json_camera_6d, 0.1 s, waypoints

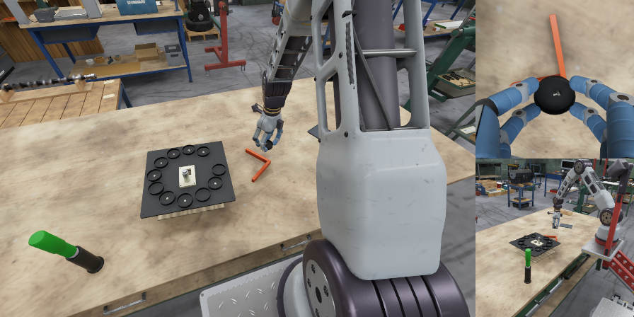R 114 -61 800, -1 66 75, 74 -50 45, 35, tips 18 -26 146, 18 25 146, -18 26 146, -18 -26 146. Base. Head -18 48. Camera 684, 0 -67 -74
{"arm": {"position": [0.114, -0.061, 0.800], "rotation": [-0.673, -0.556, 0.488, 0.740, -0.500, 0.451], "gripper": 0.035, "thumb": [0.018, -0.026, 0.146], "index": [0.018, 0.025, 0.146], "middle": [-0.018, 0.026, 0.146], "ring": [-0.018, -0.026, 0.146]}, "base": [0.000, 0.000, 0.000], "head": [-0.314, 0.837]}

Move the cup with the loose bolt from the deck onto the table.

{"arm": {"position": [0.233, -0.042, 0.857], "rotation": [-0.684, -0.547, 0.482, 0.729, -0.509, 0.458], "gripper": 0.020, "thumb": [0.018, -0.017, 0.144], "index": [0.020, 0.013, 0.143], "middle": [-0.016, 0.015, 0.143], "ring": [-0.016, -0.014, 0.143]}, "base": [0.000, 0.000, 0.000], "head": [-0.312, 0.837]}
